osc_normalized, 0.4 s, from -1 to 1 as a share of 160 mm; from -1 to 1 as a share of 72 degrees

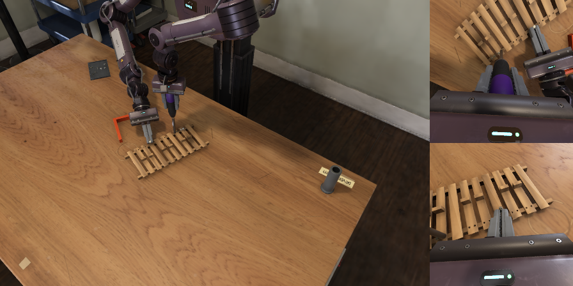R 476 16 30, 47 68 -56, 82 -57 0, 2. L 377 58 166, 1 0 -100, 51 -86 0, 31. Base. Camera 994 727 964, -53 -40 -75, -61 79 1

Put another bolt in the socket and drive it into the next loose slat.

[0.002, 0.000, -0.002, 0.000, 0.000, 0.000, 1.00, 0.005, 0.002, 0.064, 0.000, 0.000, 0.000, 1.00, 0.000, 0.000, 0.000]
